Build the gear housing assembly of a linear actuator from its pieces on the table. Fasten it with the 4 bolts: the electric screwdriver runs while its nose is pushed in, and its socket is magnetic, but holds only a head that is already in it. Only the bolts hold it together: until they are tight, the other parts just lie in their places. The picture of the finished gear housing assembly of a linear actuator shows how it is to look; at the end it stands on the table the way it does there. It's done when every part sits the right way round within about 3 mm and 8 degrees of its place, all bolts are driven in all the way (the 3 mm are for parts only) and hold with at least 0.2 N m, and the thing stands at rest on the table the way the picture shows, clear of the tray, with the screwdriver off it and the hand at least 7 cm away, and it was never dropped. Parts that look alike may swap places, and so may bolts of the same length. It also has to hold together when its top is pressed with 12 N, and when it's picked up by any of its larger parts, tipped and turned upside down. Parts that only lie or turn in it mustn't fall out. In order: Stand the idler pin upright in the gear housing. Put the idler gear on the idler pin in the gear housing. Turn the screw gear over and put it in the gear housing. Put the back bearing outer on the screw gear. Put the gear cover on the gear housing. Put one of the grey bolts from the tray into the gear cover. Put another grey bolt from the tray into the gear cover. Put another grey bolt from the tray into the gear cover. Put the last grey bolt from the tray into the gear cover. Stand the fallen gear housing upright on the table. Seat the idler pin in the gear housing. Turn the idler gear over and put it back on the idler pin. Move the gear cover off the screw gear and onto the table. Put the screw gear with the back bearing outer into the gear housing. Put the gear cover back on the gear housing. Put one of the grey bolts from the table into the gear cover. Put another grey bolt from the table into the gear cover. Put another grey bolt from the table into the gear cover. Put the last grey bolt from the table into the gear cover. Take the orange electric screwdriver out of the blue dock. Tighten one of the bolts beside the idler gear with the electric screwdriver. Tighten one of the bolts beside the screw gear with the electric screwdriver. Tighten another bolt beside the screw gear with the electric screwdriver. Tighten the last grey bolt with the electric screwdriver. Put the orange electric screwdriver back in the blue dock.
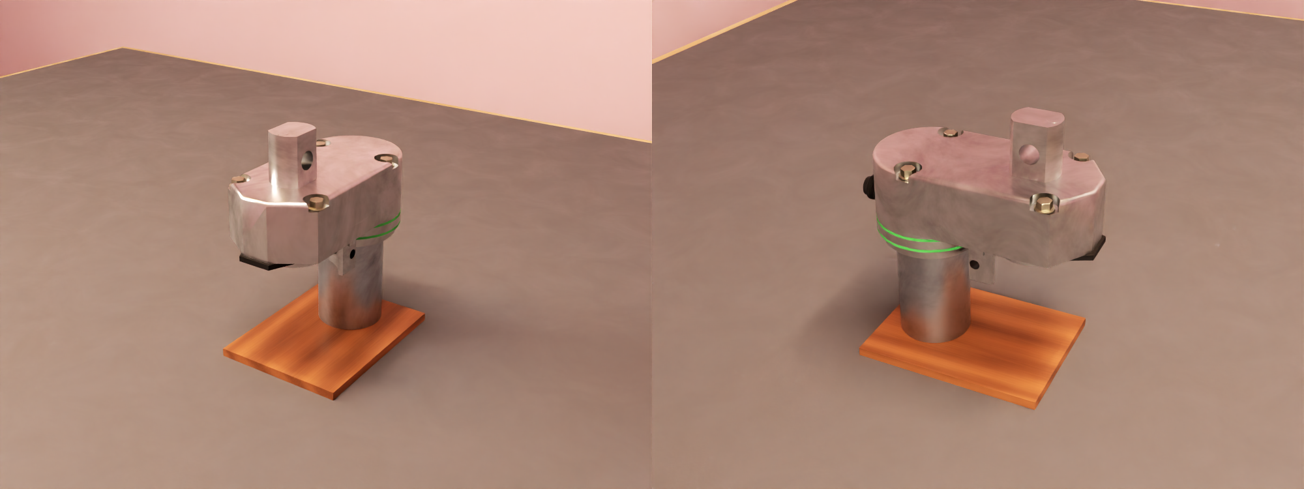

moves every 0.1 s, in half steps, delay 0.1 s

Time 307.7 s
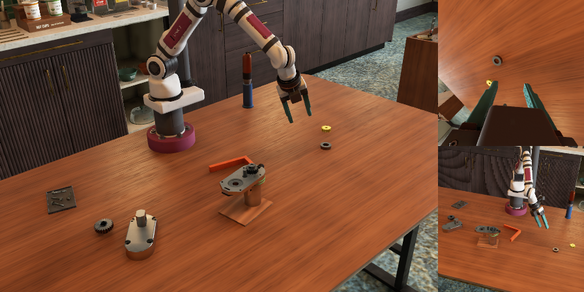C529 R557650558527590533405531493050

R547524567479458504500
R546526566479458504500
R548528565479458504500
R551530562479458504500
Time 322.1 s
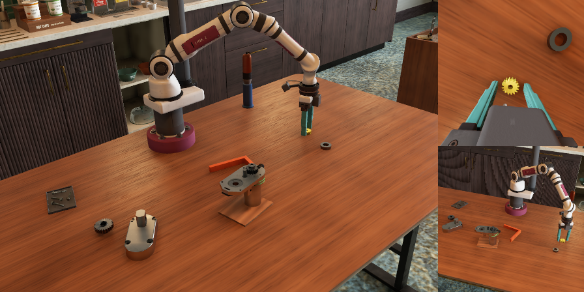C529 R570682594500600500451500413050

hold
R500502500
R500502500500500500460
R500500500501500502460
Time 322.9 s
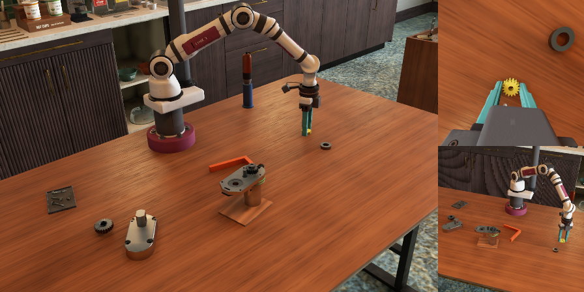C529 R570683594499600500451500413033

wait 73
R500492500
R498480501
R496472498
R496468493500502500500
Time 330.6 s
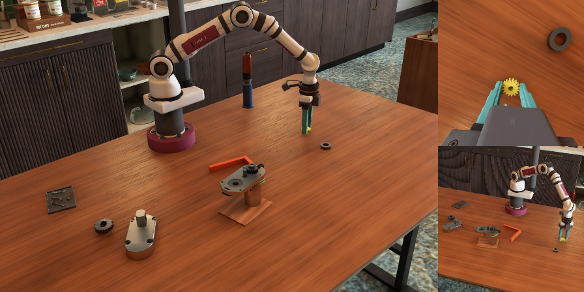C529 R570680594500600500451500413033

R494472487500506500500
R490478480500508500500
R479478463499514503500
R470472445499520503500
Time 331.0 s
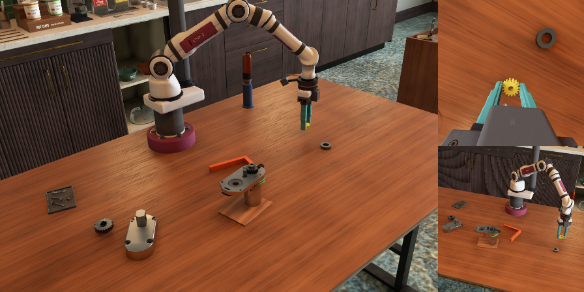C529 R568675591500600500448500415033

R461466430500526500500
R453462418500530500500
R449460411498534501500
R448462410498534504500
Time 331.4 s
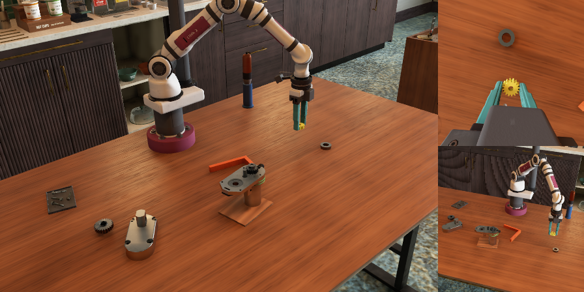C529 R560667575501600501432501427033

R448464410498534504500
R450466409499534503500
R449468407498536501500
R447470408498536501500
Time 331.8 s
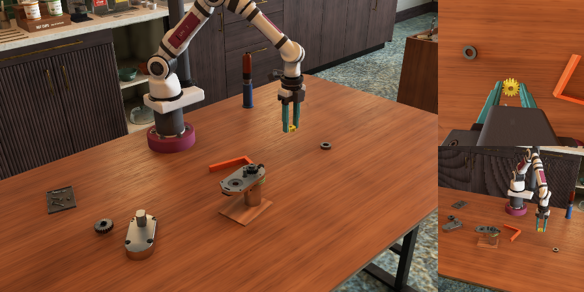C529 R549660557500600501416501446033

R446472406498534504500
R445472405498534504500
R445472405498534501500
R446474406498536501500
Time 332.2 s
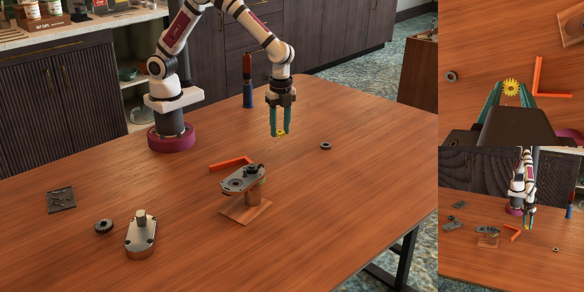C529 R538654538500600501405500468033

R448478405498536501500
R448480403497536502500
R448482403497536502500
R448482403498536501500
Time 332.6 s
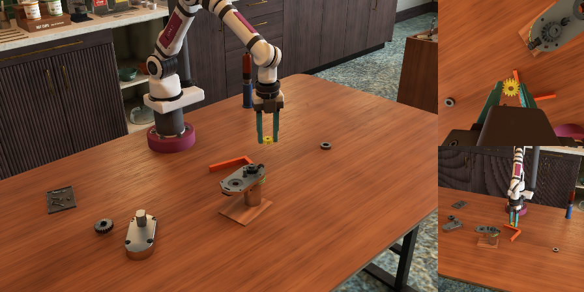C529 R527649518500600501400500493033

R448482405498534501500
R447484404498534501500
R452486412497532502500
R459490424497528502500
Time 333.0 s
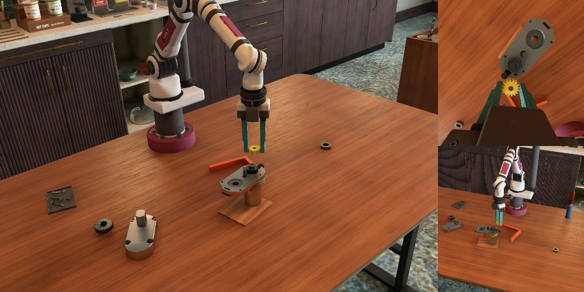C529 R516646499500600502402500518033

R470494441498522501500
R479500459498516501500
R487510475498508501500
R492520486498504501500
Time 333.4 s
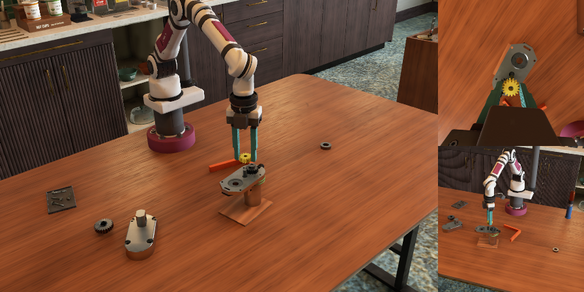C529 R510645489500600501405499531033

R496522493
R499520498
R500514500
hold
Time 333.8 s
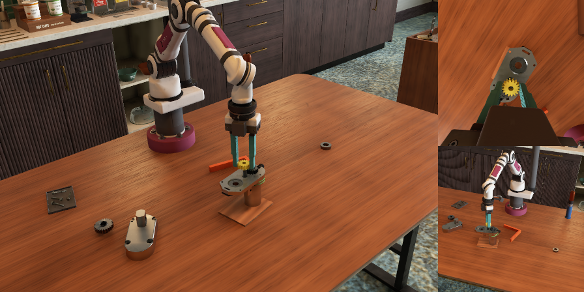C529 R509649487499600501406499533033

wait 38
R502502499
hold
R501504497
R499508498
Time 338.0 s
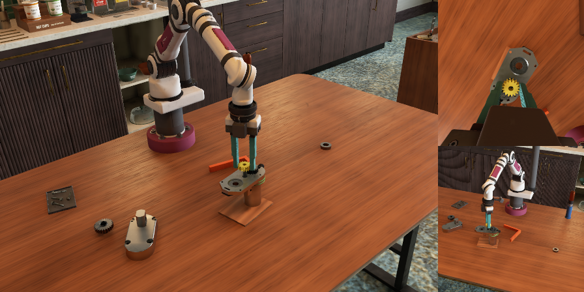C529 R509650487499600501406499533033

R499510498
R499510498
R499508498
R499508498
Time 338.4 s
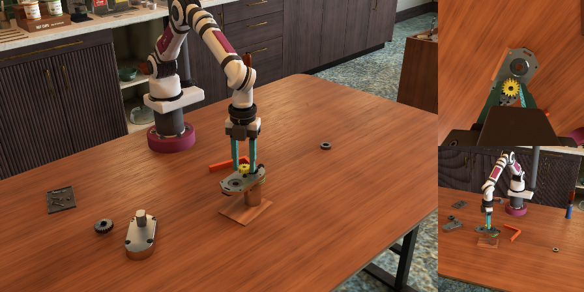C529 R509651486499600501406499533033

R500506500500496500500
R500504500500490500500
R500502500500490500500
hold
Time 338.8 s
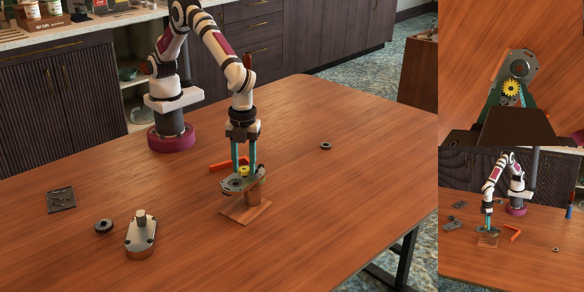C529 R509653486499600500405499530033

R500500500500510500500
R500500500500522500500
R500502500500520500500
R500502500500508500500
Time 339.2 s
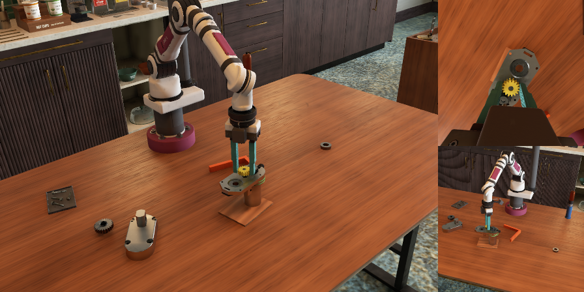C529 R509653486499600501406499535033

R500502500500492500500
R500500500500480500500
hold
R500500500500498500500
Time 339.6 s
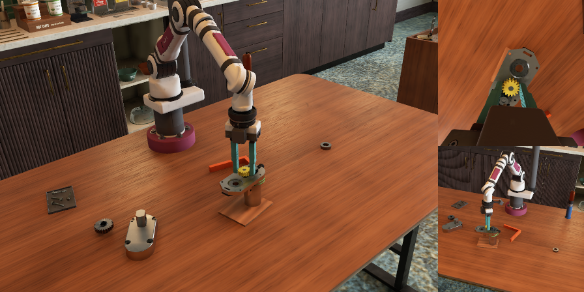C529 R509653486499600501405499532033

R500502500500504500500
R500502500500506500500
R500504500
R503506501
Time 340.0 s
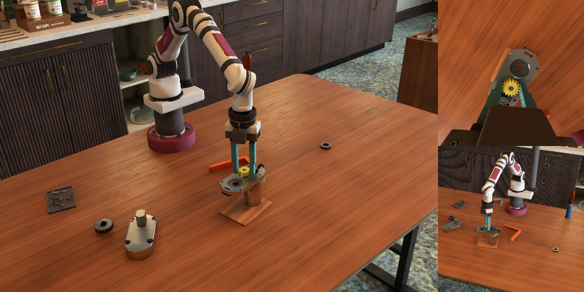C529 R509654486499600501405499533033

R501508502
R500506500
R499506498
hold
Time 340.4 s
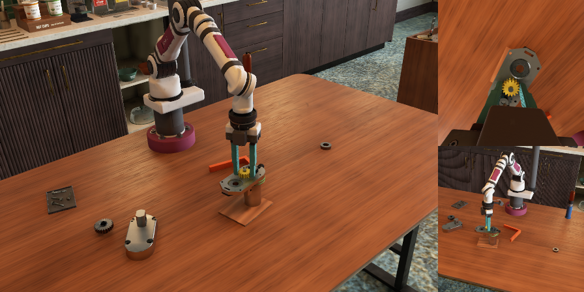C529 R509655486499600501406499533033

R500504500
R500504500
hold
hold
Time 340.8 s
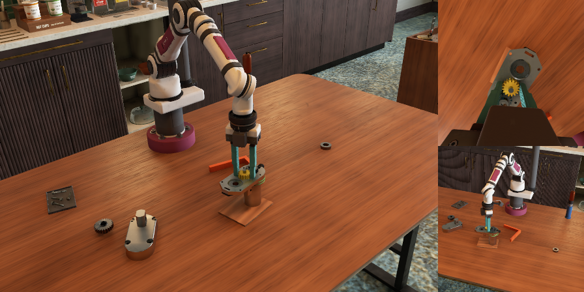C529 R509656486499600501406499533033

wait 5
R500500500500500500514
R500500500500500500511
hold
hold
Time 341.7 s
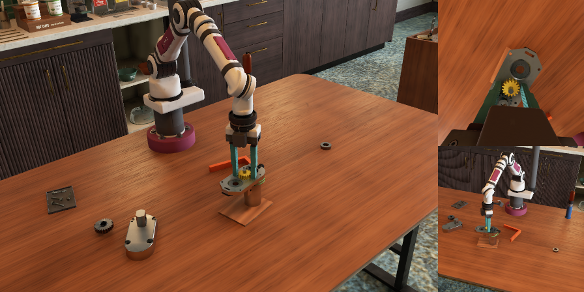C529 R509656486500600501406499533044

hold
R500494500
R501488502
R501478502
R502470499
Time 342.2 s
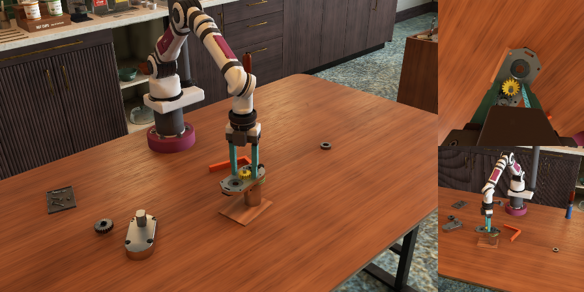C529 R509655486500600501406499533044

R501472497
R500480500
R498490501
hold
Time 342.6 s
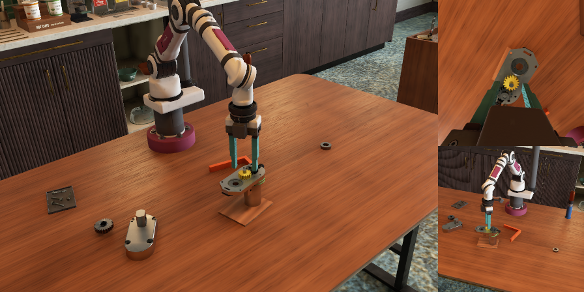C529 R510650486500600501406499533044

hold
hold
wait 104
R500494500
R500486500
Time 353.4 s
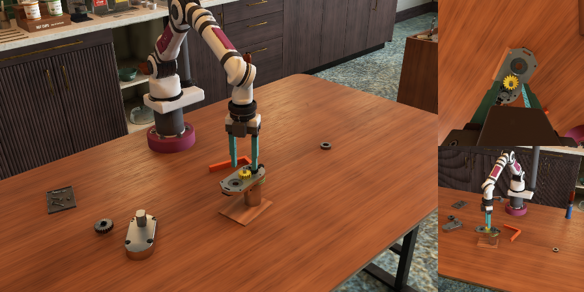C529 R509649486500600501406499533044

R496484498500502500500
R490488495499506503522
R476494489499514506500
R462498484498522508500
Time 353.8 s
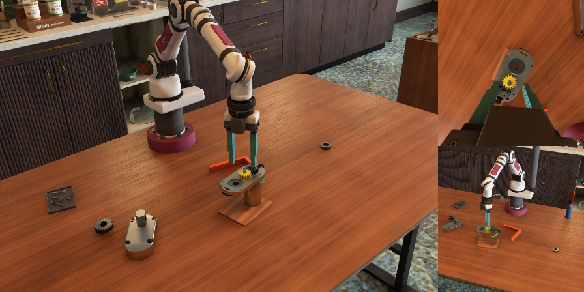C529 R508646486498600500407498536053

R443502477497534511500
R429502474497542514500
R421506472495546515500
R416508472495546518500
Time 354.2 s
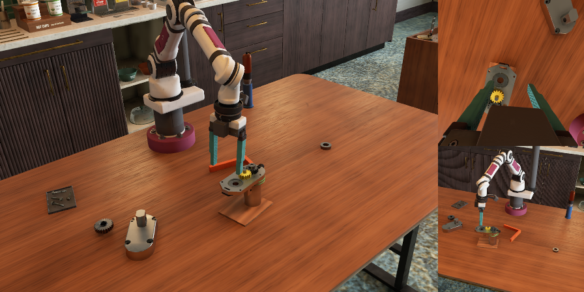C529 R498646481492600500417493555066

R415512473495546518500
R416514475495546518500
R415516478495546518500
R415516478493546519500
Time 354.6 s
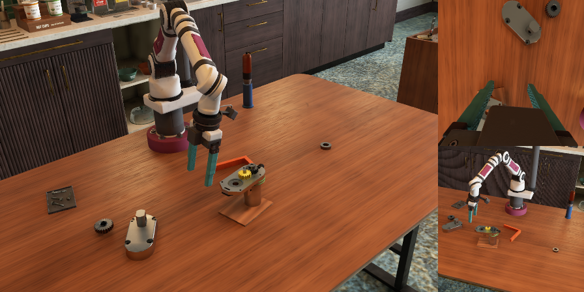C529 R478649476479598502444486582066

R415516480493546519500
R414518483494546520500
R413520486494546520500
R413520486493544519500
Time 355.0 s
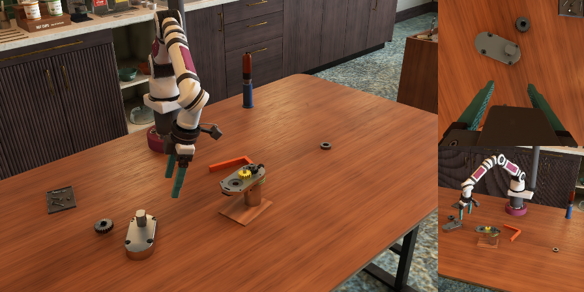C529 R460653472468595507476485596066

R413522486493544519500
R414524488494544520500
R413528489492544521500
R414530490492544521500
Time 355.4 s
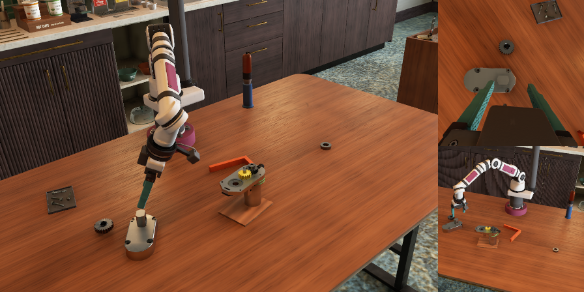C529 R445657470461591514506487599066

R415532492494542520500
R420532493494538520500
R430530494495532518500
R441528497495526515500
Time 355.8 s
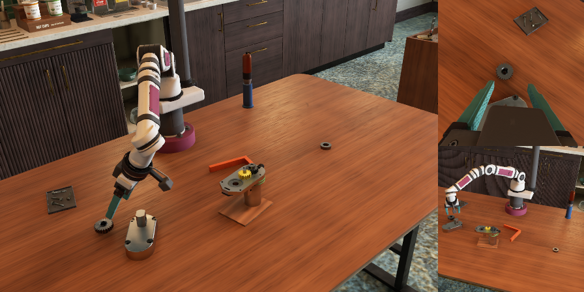C529 R425664468453585525540495592066

R457532499497518511500
R472538504497510507500
R483532503
R494522501
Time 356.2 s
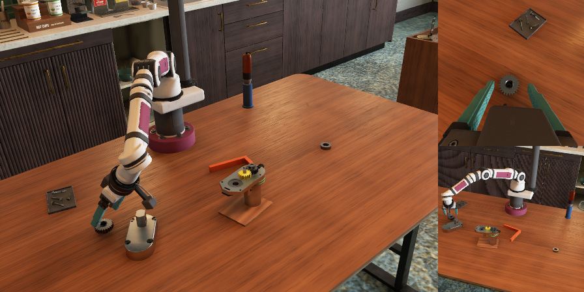C529 R418670468451582529550499587066

R498512501
R500506500
hold
hold
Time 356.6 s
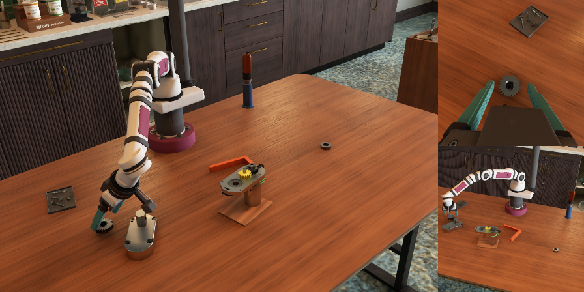C529 R417673469451582529550500586066

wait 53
R500502500
R497508499501504502500
R494514499
R493522500500504500500
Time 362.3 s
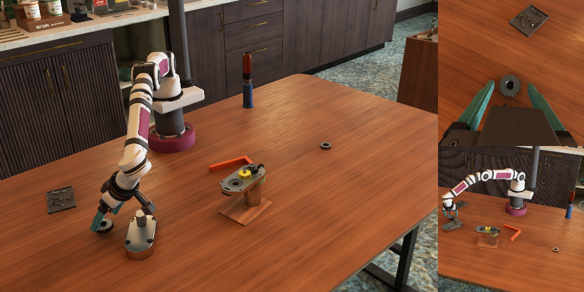C529 R417674469451582529551500586066

R492524503
R494522501
R495516503
R497510502
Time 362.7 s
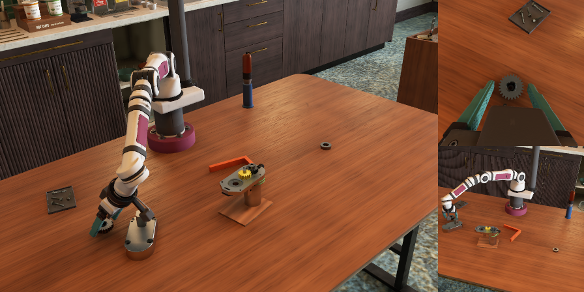C529 R415679469451582531552499585066

R498506501
R500506500
hold
hold
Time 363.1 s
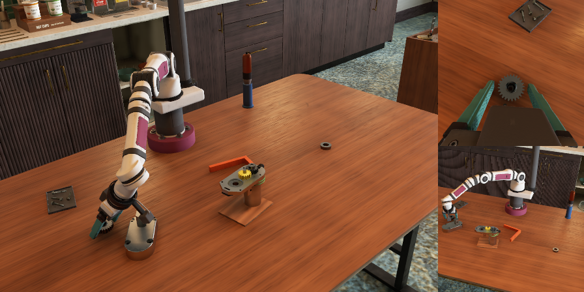C529 R415680469451582530552499585066

R500500500500500500460
R500500500500500500460
R500500500500500500460
R500500500500500500460
R500500500500500500490
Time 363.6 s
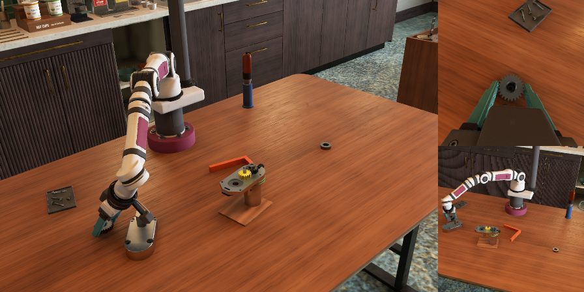C529 R415680469451582530552499585049

R500500500500500500490
R500500500500500500490
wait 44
R500494500
R500484500
R500480500499500494500
R501486502495500484500
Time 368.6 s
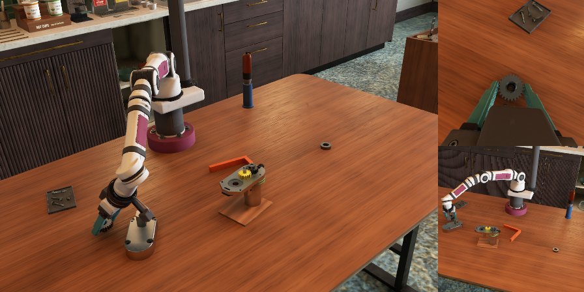C529 R415678469452582530552500585049

R501494502492500472500
R503500501489498460500
R502504499485498453500
R502504499481498448500
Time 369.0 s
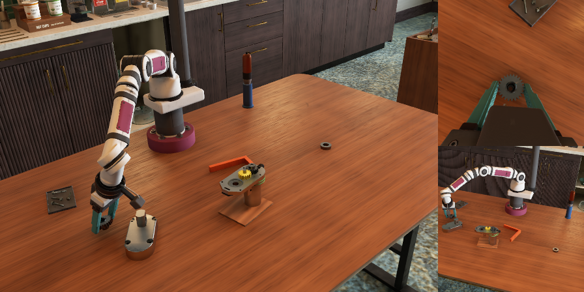C529 R415677470467591525551495586049

R503502501480498446500
R504498500478498446500
R503498498478498446500
R501496497476496447500
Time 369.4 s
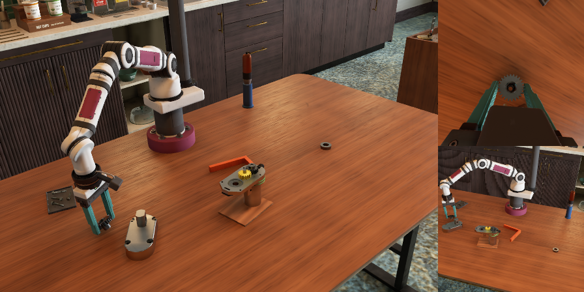C529 R416678469508599509546488588049

R501496497474496448500
R502494499473498449500
R502494499473498449500
R502494499471498450500
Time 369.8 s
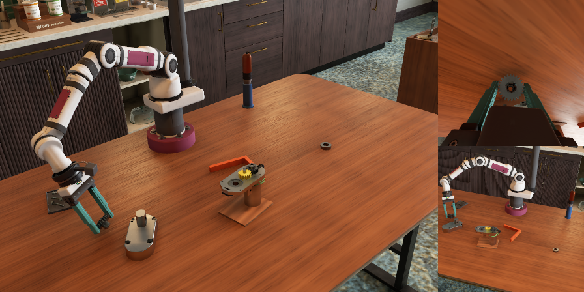C529 R416677469543590491540489591049

R501494497470500453500
R501492497473500458500
R499492498477500463500
R499496498480502472500
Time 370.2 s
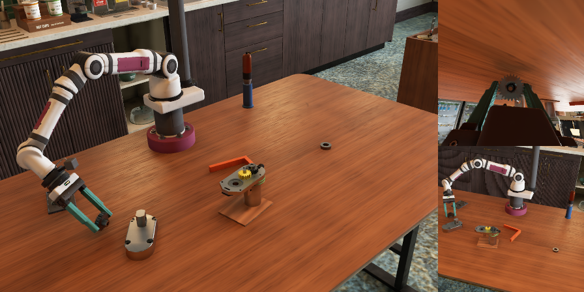C529 R416676468569568476537496593049

R500502500486502481500
R498508501494500490500
R498510501
R500512500
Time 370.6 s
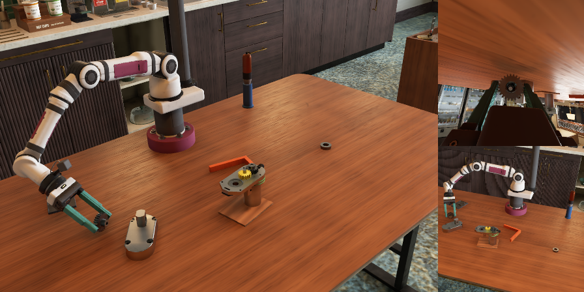C529 R415677468576557470537499593049

R500508500
R500504500
hold
hold
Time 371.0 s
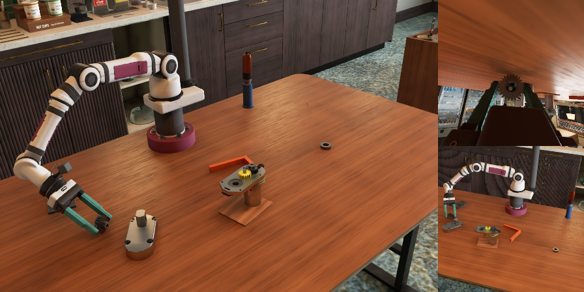C529 R415678468576557470537499593049

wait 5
R500500500
hold
hold
hold
hold
R500500500500500500514
R500500500500500500507
hold
hold
hold
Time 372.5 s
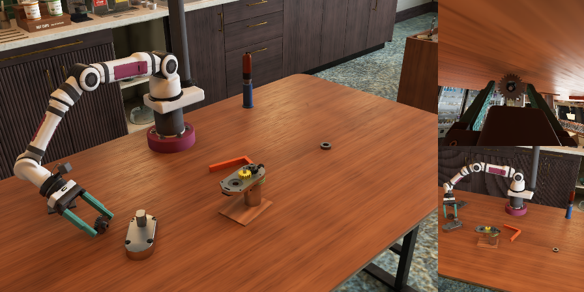C529 R415679468576557470538499593062

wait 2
R500500500501500506500
R500500500506500513500
R502498499510500524500
R502498499513500536500
